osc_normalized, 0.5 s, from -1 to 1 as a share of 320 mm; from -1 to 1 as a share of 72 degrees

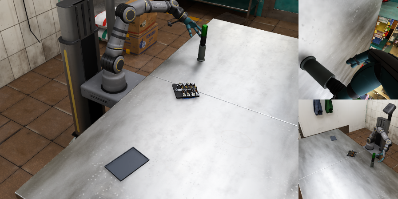R 354 416 132, 72 -44 -54, 35 90 -26, 79, tips 13 -7 104, 20 83 106, 5 86 105. Base. Camera 994 -1151 949, -41 68 -61, 85 53 1

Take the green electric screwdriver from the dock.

[0.149, -0.089, 0.004, 0.000, 0.000, 0.000, -0.97, 0.000, 0.000, 0.000, 0.000, 0.000, 0.000, 0.000, 0.000, 0.000, 0.000, 0.000, 0.000]
